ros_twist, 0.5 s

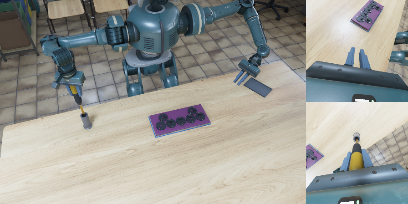R 307 -467 261, 0 0 -100, -42 -91 0, 30. L 359 385 125, 25 -71 -66, -94 -34 0, 15. Base. Camera 1074 -352 1031, -61 20 -77, 31 95 1

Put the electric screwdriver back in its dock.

right_twist: {linear: {x: 0.004, y: -0.003, z: -0.100}, angular: {x: 0.00, y: 0.00, z: 0.00}}
right_gripper: {position: 0.000}
left_twist: {linear: {x: 0.000, y: 0.000, z: 0.000}, angular: {x: 0.00, y: 0.00, z: 0.00}}
left_gripper: {position: 0.015}
cmd_vel: {linear: {x: 0.000, y: 0.000}, angular: {z: 0.000}}
